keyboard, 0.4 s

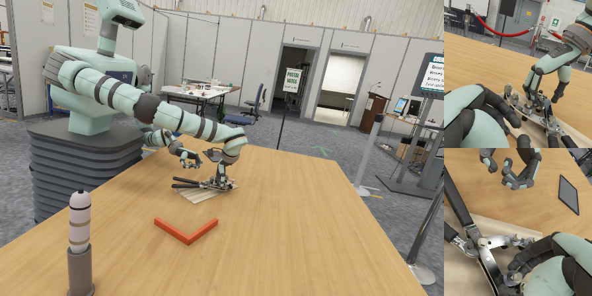R 53 411 861, 3 98 -21, -13 21 97, 28, tips 12 20 104, 20 60 106, 5 60 106. L -62 396 923, 27 50 -82, -95 0 -31, 4, tips 15 -27 90, 15 -52 91, 5 -36 62. Base. Camera 449, 4 30 95, 99 -14 0

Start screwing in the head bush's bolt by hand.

R> a1 r2 w3 L> x1
